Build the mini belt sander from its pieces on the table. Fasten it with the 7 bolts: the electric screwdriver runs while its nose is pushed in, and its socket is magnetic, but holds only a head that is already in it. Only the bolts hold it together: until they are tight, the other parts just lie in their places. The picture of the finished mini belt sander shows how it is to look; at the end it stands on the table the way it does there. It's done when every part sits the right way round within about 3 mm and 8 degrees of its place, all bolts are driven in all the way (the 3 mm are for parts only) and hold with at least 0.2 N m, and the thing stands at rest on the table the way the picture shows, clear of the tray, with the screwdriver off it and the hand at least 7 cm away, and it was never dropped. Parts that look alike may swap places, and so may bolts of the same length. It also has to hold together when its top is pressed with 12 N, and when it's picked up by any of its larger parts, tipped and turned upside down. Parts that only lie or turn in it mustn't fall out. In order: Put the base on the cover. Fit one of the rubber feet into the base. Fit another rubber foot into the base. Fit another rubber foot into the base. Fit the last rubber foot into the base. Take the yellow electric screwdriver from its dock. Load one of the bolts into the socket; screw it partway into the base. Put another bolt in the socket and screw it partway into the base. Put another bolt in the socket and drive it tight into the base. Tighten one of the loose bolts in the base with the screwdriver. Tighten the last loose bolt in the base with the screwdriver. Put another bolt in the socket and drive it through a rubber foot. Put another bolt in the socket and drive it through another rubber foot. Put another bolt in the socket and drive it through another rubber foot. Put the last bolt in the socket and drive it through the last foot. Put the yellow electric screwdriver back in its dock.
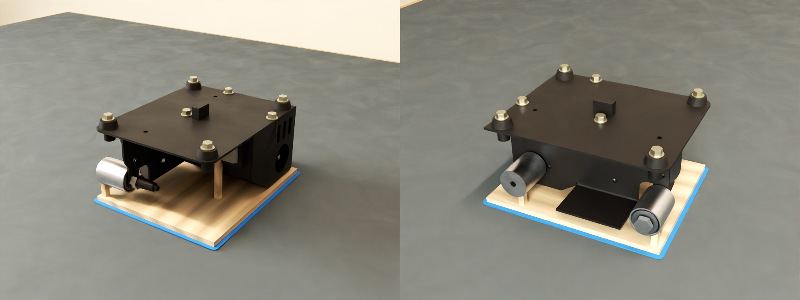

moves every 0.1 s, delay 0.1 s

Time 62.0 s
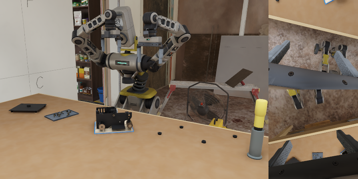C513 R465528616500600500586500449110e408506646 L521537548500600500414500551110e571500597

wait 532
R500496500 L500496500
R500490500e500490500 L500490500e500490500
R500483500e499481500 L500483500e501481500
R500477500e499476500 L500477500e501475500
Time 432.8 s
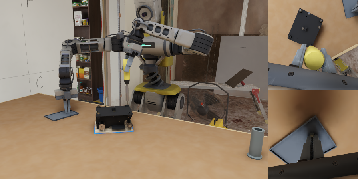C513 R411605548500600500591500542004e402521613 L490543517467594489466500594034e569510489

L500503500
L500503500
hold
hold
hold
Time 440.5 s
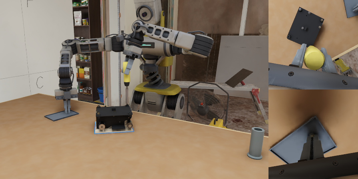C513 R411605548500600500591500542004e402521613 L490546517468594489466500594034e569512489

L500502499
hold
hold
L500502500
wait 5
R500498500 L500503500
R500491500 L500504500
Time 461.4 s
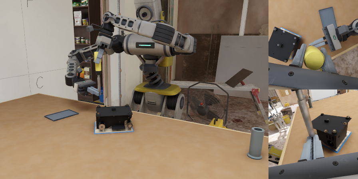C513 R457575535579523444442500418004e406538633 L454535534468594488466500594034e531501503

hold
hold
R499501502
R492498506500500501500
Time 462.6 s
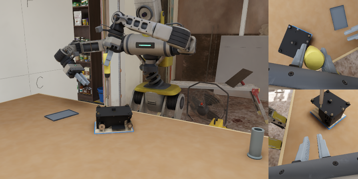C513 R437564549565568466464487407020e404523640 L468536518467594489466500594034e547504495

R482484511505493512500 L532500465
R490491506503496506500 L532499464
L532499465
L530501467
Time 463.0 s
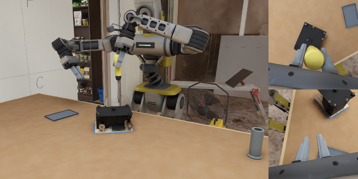C513 R431558553556580476475489404020e404521638 L483536502467594489466500594034e564507490

L527503470
L520506477
L512510485
L505510493
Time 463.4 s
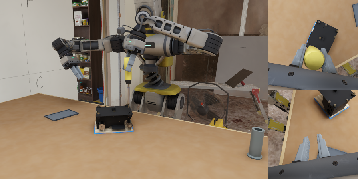C513 R431558552556580476475489404020e404521637 L493539490467594489466499594034e578511490

L502508499
L500504501
L500501500
hold
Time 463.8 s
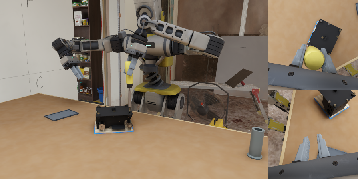C513 R431558552556579476475489404020e404521637 L494542489467594489466500594034e580513490

L500499500
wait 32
L500500500
L500501500
L500502500
L500502500e501497500
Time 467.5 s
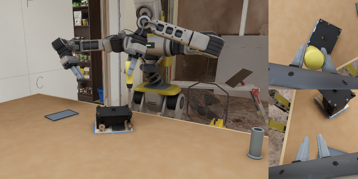C513 R431558552556579476475489404020e404521637 L494542489467594489466500594034e580513490

Re500498501 L500502500
R500500501 L501503501
L500503501
hold
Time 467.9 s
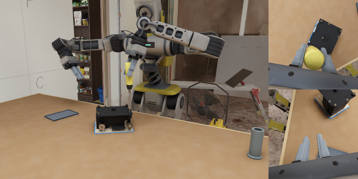C513 R431558553556579476475489404020e404520638 L494543489467594488466500594034e580513490

hold
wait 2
L501501500
L501499500
L501498500
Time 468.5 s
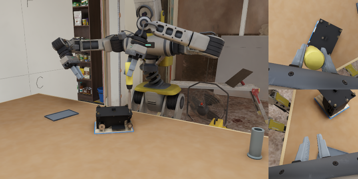C513 R431558553556579476475489404020e404520638 L494543489467594488466500594034e580513490

hold
L500499500
L500502500
L500503500
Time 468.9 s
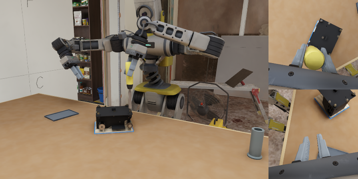C513 R431558553556579476475489404020e404520638 L494543489467594489466500594034e580513490

L500502500
hold
hold
hold
hold
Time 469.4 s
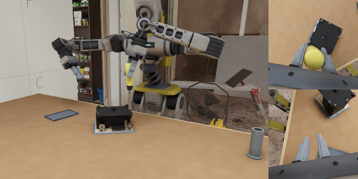C513 R431558553556579476475489404020e404520638 L494544489467594489466500594034e580514490

L500500500
L500502500
L501504501
L501504501
L500503500
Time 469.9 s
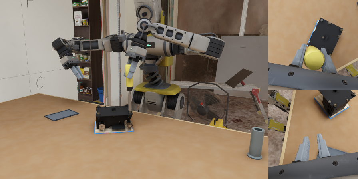C513 R431558553556579476475489404020e404520638 L494545489467594489466500594034e580514490

L500503500
hold
hold
hold
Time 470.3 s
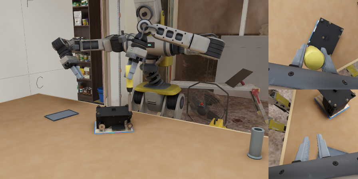C513 R431558553556579476475489404020e404520638 L494546489467594488466500594034e581515490

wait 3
L500503500
L500505500
L500506500
L500506500e502499500
L500506500
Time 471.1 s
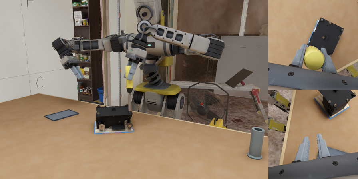C513 R431558553556579476475489404020e404520638 L494547489467594488466500594034e581515490

hold
hold
L500505499
hold
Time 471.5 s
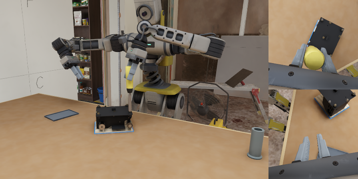C513 R431558553556579476475489404020e404520638 L494547489467594488466500594034e581514490

L500506500
hold
hold
hold
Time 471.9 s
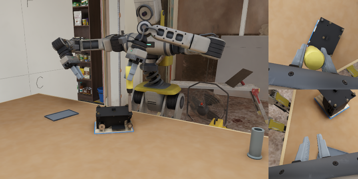C513 R431558553556579476475489404020e404520638 L494547489467594488466500594034e581515490

L500506499
hold
hold
hold
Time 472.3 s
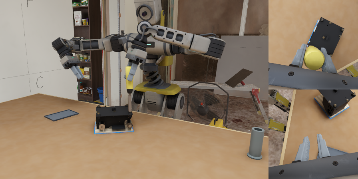C513 R431558553556579476475489404020e404520638 L494548489467594489466500594034e581515490

hold
L500506500
hold
hold
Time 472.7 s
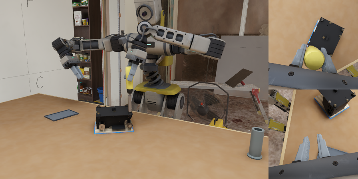C513 R431558553556579476475489404020e404520638 L494548489467594488466500594034e581515490

hold
L500506500
hold
hold
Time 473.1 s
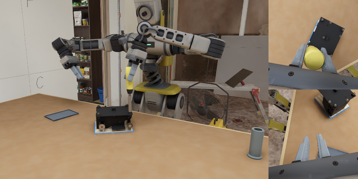C513 R431558553556579476475489404020e404520638 L494548489467594488466500594034e581515490

L500506499
hold
hold
hold
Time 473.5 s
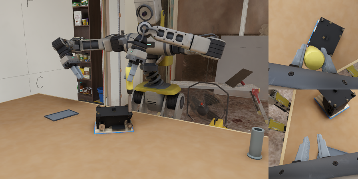C513 R431558553556579476475489404020e404520638 L494548489467594489466500594034e581515490

L500506500
hold
hold
hold
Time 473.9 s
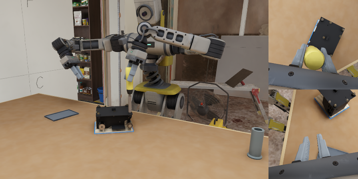C513 R431558553556579476475489404020e404520638 L494548489467594488466500594034e581515490

hold
hold
hold
hold
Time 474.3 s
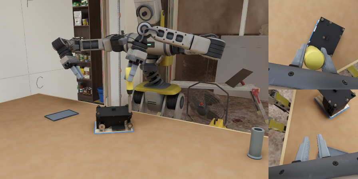C513 R431558553556579476475489404020e404520638 L494548489467594488466500594034e581515490

hold
hold
hold
hold
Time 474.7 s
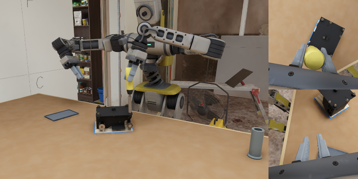C513 R431558553556579476475489404020e404520638 L494548489467594488466500594034e581515490

hold
hold
hold
hold
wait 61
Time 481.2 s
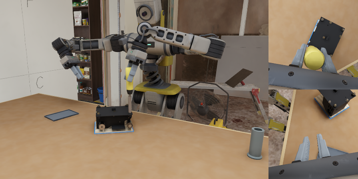C513 R431558553556579476475489404020e404520638 L494548489467594488466500594034e581515490

hold
hold
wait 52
L500501499
L500496499
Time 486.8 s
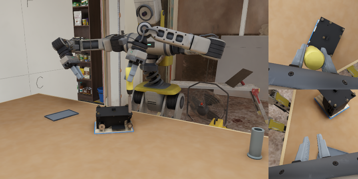C513 R431558553556579476475489404020e404520638 L494548489467594488466500594034e581515490

L500489499
L502481499
L511474495
L523475489
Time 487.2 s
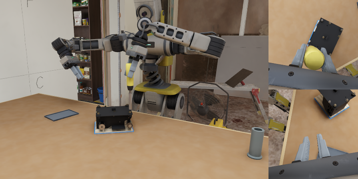C513 R431558553556579476475489404020e404520638 L495543489467594489467500594034e581513490

L535482483
L542491480
L544496479
L545497477
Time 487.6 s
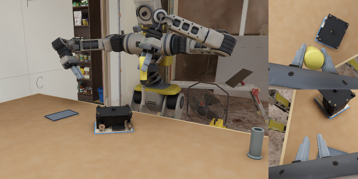C513 R431558553556579476475489404020e404520638 L511536481467594489466500594034e593512492

L545497477
L545498477
L544498477
L545498478
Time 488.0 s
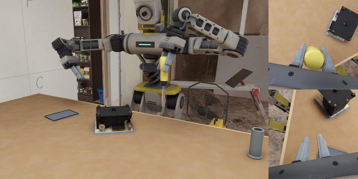C513 R431558553556579476475489404020e404520638 L530535471467594489467499594034e608513499

L545498478
L544497478
L543497478
L544498478
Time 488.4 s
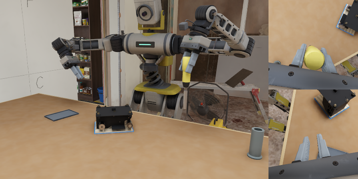C513 R431558553556579476475489404020e404520638 L550535461467594489467499594034e619514506

L545498478
L545497479
L544497479
L544498479
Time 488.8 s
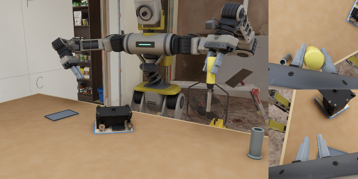C513 R431558553556579476475489404020e404520638 L569534451467594489467499594034e624514510

L544498478
L544497478
L543497478
L543498477e491493492
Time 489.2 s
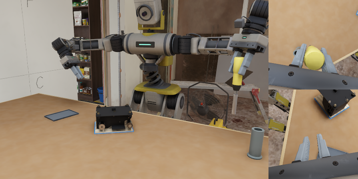C513 R431558553556579476475489404020e404520638 L589533441467594489467499594034e624513511

Re500502500 L538504480
L529511485e493497494
Re500504500 L517515491
L506513496e502501502
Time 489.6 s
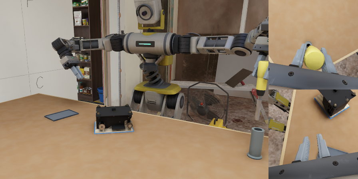C513 R431558552556579476475489404020e404520638 L604536434466594489467499594034e620512507

Re500504500 L500510499
L499503500e502499502
hold
hold
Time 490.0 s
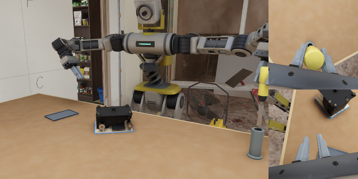C513 R431558553556579476475489404020e404520638 L605540433467594489467499594034e621513507

hold
hold
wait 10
L500501501
L500505501
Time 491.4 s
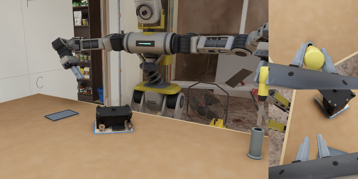C513 R431558553556579476475489404020e404520638 L605540433467594489466500594034e621512508

L500511500
L500515500
L500518501
L500521501
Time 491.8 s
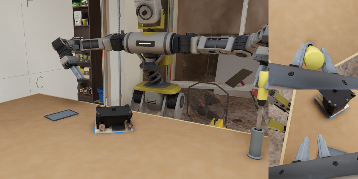C513 R431558553556579476475489404020e404520638 L604545433467594489466499594034e622514509

L500524500
L500525500
L500523501
L500519501
